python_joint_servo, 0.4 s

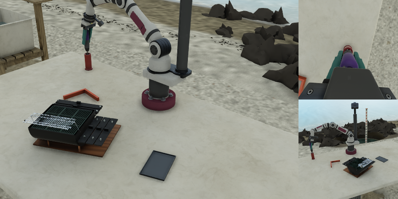R joints 96 49 59 -15 68 -31, -43 -580 174, 3 -25 -97, -100 -10 -1, 29. Camera 1178 902 839, -68 -55 -49, -64 77 1
arm.servo_j([1.669, 0.848, 1.032, -0.257, 1.183, -0.547])
arm.gripper.move(0.029)

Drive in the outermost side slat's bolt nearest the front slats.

arm.servo_j([1.667, 0.814, 0.830, -0.367, 1.475, -0.630])
arm.gripper.move(0.000)
